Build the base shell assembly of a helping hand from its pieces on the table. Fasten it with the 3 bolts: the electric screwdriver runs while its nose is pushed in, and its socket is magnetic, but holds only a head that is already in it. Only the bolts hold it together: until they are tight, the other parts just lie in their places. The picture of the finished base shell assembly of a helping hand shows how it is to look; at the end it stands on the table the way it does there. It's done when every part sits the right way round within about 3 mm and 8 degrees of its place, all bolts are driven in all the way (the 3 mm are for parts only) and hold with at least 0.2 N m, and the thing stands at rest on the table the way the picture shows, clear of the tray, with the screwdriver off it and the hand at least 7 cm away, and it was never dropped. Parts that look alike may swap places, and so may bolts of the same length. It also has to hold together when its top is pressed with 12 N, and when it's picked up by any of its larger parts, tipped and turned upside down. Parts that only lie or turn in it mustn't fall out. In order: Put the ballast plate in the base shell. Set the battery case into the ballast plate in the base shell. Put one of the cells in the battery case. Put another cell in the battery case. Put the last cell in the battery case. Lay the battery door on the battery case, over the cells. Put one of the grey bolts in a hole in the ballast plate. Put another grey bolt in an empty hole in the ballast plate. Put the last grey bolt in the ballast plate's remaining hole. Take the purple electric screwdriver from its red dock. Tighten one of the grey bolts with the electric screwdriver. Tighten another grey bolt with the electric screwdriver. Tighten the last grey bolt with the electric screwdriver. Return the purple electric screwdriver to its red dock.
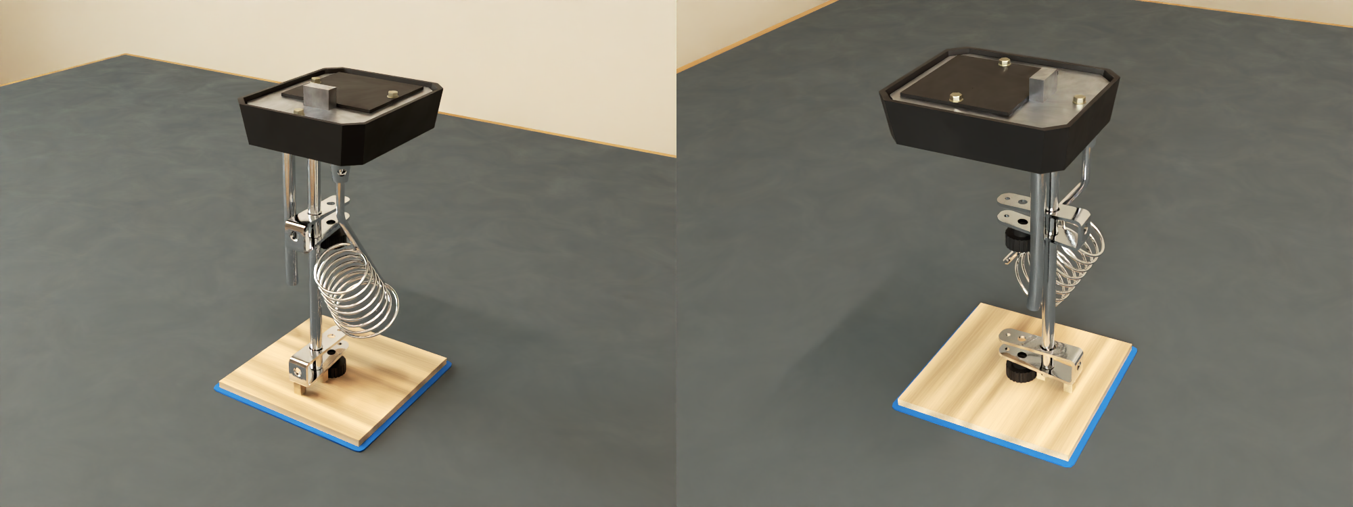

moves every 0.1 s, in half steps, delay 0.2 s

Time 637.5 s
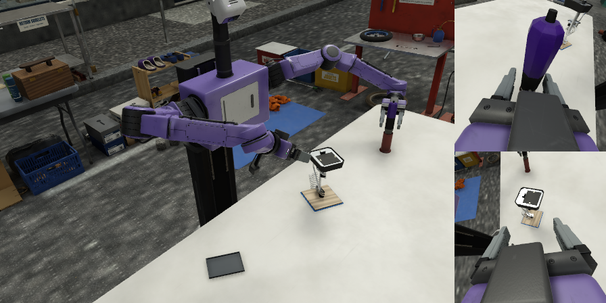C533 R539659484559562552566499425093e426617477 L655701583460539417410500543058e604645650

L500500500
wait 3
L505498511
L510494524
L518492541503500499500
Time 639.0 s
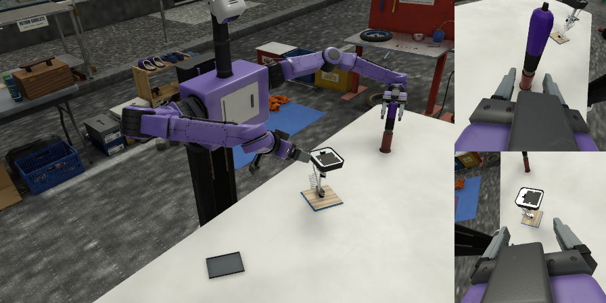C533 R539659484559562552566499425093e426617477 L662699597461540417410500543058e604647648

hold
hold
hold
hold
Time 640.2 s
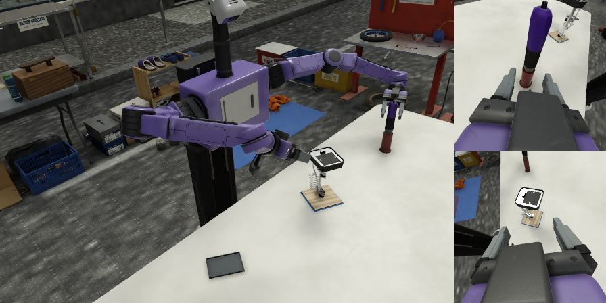C533 R539659484559562552566499425093e426617477 L663699599460541418410500543058e605648647

done
